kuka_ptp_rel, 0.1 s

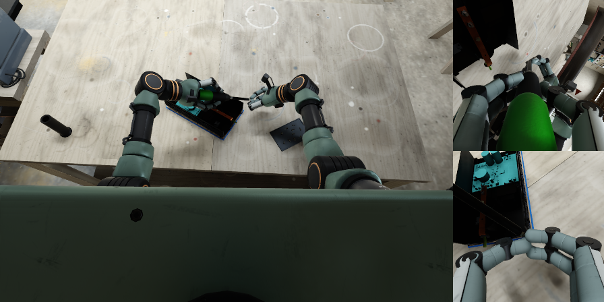R joints 24 -1 54 42 -62 25, 606 -91 93, 31 60 -74, 80 -59 -14, 0, tips 0 -5 128, 12 4 129, -12 4 130. L joints 14 -2 76 53 -74 122, 563 38 184, 28 -79 -55, 50 -37 78, 20, tips 0 21 145, 12 -14 146, -12 -17 146. Torso joints 855. Base. Camera 111 1 830, 36 0 -93, 1 -100 0

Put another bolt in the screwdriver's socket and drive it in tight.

R: PTP_REL {A1 0.00, A2 -0.11, A3 0.00, A4 -0.11, A5 0.04, A6 0.05}
L: GRIP(5.2)
